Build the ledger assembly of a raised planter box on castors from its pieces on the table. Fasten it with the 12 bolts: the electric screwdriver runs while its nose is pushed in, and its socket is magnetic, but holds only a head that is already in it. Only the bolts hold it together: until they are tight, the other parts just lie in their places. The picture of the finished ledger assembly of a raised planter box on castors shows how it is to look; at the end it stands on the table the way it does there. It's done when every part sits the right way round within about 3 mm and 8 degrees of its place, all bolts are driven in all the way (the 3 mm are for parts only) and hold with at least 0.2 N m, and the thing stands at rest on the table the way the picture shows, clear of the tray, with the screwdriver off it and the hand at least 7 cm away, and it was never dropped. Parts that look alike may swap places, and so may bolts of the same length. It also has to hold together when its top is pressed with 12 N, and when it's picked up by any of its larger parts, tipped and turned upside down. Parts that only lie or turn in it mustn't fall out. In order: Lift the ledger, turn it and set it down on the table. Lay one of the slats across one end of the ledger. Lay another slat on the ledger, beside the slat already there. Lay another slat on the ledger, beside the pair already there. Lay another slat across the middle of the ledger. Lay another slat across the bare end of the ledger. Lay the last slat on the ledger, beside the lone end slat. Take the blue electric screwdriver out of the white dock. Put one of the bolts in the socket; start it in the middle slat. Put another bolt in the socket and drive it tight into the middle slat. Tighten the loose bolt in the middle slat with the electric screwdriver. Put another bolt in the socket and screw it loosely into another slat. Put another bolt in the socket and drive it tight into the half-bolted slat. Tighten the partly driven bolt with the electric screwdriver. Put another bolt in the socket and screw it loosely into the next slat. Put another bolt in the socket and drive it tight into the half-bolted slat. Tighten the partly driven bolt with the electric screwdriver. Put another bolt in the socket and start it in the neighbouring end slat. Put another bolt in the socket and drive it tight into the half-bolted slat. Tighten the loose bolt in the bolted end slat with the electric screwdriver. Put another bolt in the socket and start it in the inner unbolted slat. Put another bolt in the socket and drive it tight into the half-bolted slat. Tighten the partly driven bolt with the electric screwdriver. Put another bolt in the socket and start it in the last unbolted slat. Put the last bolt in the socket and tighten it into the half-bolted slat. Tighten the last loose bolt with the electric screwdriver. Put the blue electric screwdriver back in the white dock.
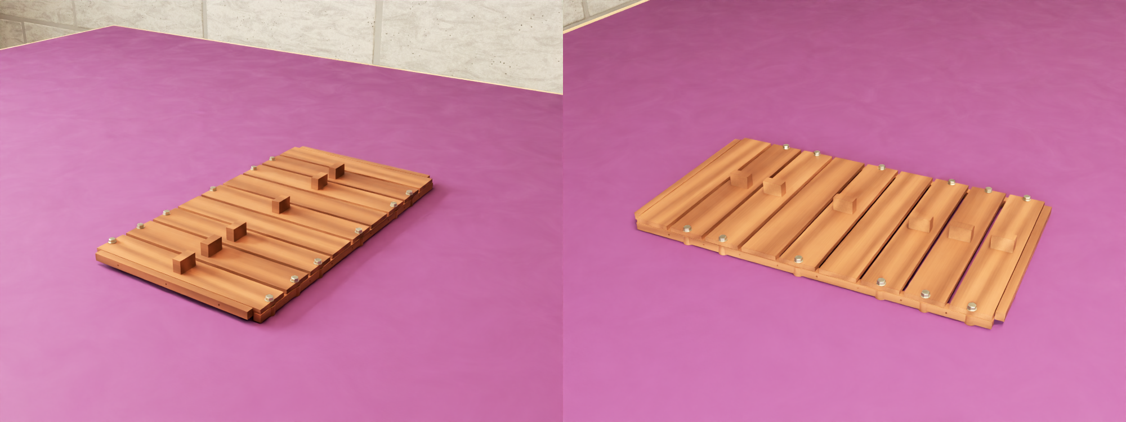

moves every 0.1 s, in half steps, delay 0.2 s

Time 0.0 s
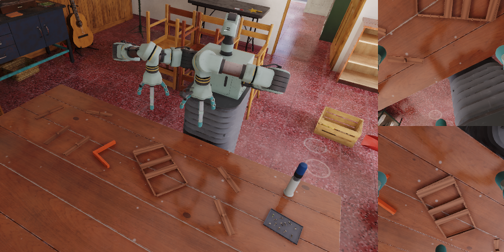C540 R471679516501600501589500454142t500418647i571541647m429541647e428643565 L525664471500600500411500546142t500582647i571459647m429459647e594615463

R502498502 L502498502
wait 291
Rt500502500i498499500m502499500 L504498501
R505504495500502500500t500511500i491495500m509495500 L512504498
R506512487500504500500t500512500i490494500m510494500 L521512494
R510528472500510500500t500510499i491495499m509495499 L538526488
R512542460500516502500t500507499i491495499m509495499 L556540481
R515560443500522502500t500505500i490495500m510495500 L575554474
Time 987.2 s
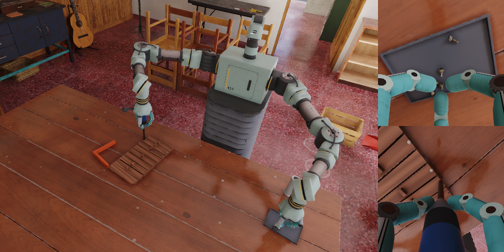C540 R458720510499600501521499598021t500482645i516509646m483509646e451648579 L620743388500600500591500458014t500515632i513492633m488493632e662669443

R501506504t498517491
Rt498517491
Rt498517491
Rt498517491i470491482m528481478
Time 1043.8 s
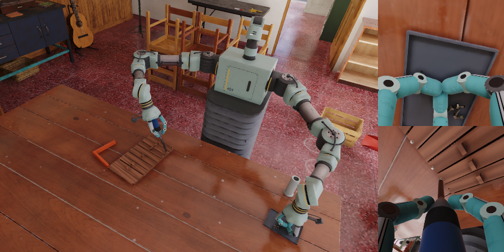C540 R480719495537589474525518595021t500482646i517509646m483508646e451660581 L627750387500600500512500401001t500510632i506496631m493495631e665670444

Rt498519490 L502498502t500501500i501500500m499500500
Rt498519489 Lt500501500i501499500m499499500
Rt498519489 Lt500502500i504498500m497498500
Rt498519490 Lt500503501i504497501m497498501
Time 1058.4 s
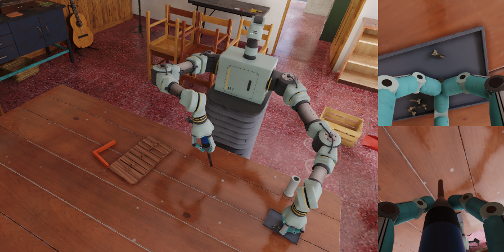C540 R536695447530595492595471515021t500482646i517509646m483508646e483645512 L625751385500600500593500463001t500509630i507496630m493496630e661673443

Rt498519490
Rt498519490
Rt498519490
Rt498519490
Rt498519490
Rt498519490
Rt498519490
Rt498519490 L499500506
Rt498519490 L499492506
Rt498519490 L499478506
Rt498519490 L497464507500504502500
Rt498519490 L491450510501514504500t500498500i497501499
R499494504t498519490 L481448519501532508500
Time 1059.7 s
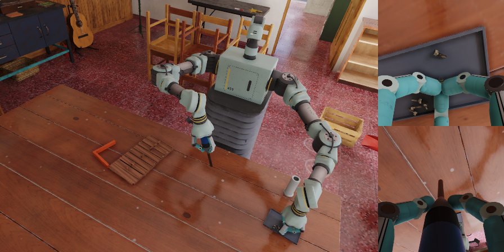C540 R536695447530595492595471515021t500482646i517509646m483508646e483645512 L625750385500600500593500463001t500509631i507496631m493496631e662673443

Rt498519490 L466452530502556514500m503501499
Rt498519490 L454464542502578522500t500498499i497502498
Rt498519490 L439478551499600531500
Rt498519490 L432486556494612535500
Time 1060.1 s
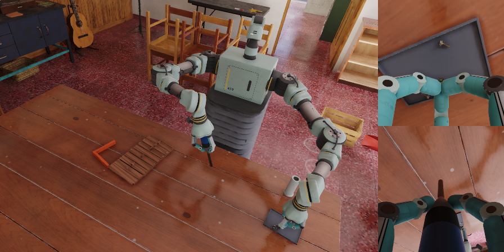C540 R536695447530595492595471515021t500482646i517509646m483508646e483645512 L622742387496600501586504449000t500508631i507496631m493496631e665669444

Rt498519490 L429492560488618538500
Rt498519490 L427494561481618542500
R501498504t498519490 L427494561475618543500
R500502502t498519490 L425494561471616545500
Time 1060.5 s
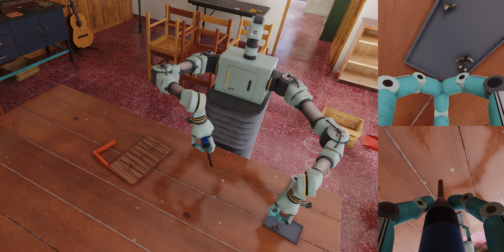C540 R536695447530595492595471515021t500482646i517509646m483508646e483645512 L610740396479598506538514409000t500508631i507496631m493497631e669669445

R502506502t498519490 L425494561465614546500
R502508502t498519490 L425496563459610549500
R502506502t498519490 L425494563454608550500
R503506504t498519490 L425492563448604551500
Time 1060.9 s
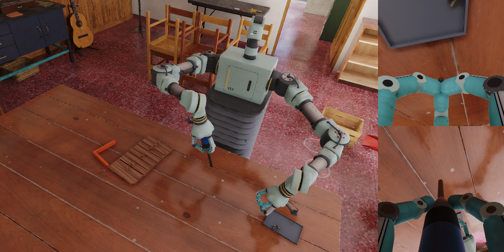C540 R537696447530595492595471515021t500482646i517509646m483508646e483645512 L597739406461591512468499405000t500508631i507496631m493497631e672673447

Rt498519490 L427492563444602554500
R501502504t498519490 L427494563438598555500
Rt498519490 L427494563434594557500
Rt498519490 L425494561429590558500
